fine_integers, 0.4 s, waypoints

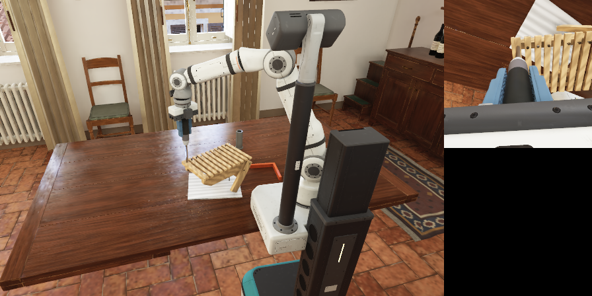R 303 465 314, 0 0 -100, 48 -88 0, 31. Base. Camera -795 508 874, 85 -15 -50, -18 -98 0
30346,46511,31391,-30416,-7819,24,3088,0,0,0

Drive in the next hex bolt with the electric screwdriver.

30382,46560,34799,-30433,-7826,33,48,-9,0,0
